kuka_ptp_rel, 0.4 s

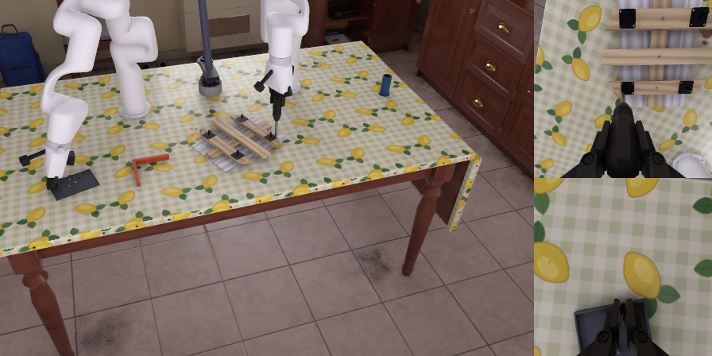R joints -10 25 -26 128 -17 17 68, 470 -654 792, 3 -34 -94, -100 -10 0, 8. L joints 9 -8 15 131 3 57 -43, 440 149 961, 1 -1 -100, -91 -41 0, 31. Camera 1942 -414 1961, -72 25 -65, 31 95 3

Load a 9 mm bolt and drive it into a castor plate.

R: PTP_REL {A1 -0.08, A2 -0.04, A3 0.01, A4 0.16, A5 0.01, A6 -0.28, A7 -0.05}
R: GRIP(0.0)
L: GRIP(0.0)
